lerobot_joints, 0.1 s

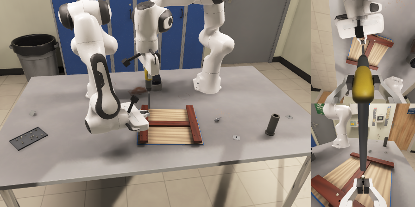R joints -3 32 9 126 72 88 22, 481 -119 898, -33 94 -7, 95 33 1, 2. L joints 70 16 -23 96 5 71 -35, 477 -112 1110, -1 4 -100, -98 -18 0, 34. Camera 1417 -241 1576, -82 14 -55, 16 99 2
{"right_j1.pos": -3.3, "right_j2.pos": 32.2, "right_j3.pos": 8.8, "right_j4.pos": 126.2, "right_j5.pos": 72.2, "right_j6.pos": 87.9, "right_j7.pos": 22.2, "right_grip.pos": 2, "left_j1.pos": 69.6, "left_j2.pos": 15.7, "left_j3.pos": -23.4, "left_j4.pos": 96.3, "left_j5.pos": 5.3, "left_j6.pos": 70.7, "left_j7.pos": -34.7, "left_grip.pos": 43}

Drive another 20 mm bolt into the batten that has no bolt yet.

{"right_j1.pos": -3.4, "right_j2.pos": 32.2, "right_j3.pos": 8.8, "right_j4.pos": 126.1, "right_j5.pos": 72.2, "right_j6.pos": 88.0, "right_j7.pos": 22.0, "right_grip.pos": 0, "left_j1.pos": 69.5, "left_j2.pos": 16.7, "left_j3.pos": -23.2, "left_j4.pos": 95.9, "left_j5.pos": 5.6, "left_j6.pos": 70.2, "left_j7.pos": -34.7, "left_grip.pos": 0}
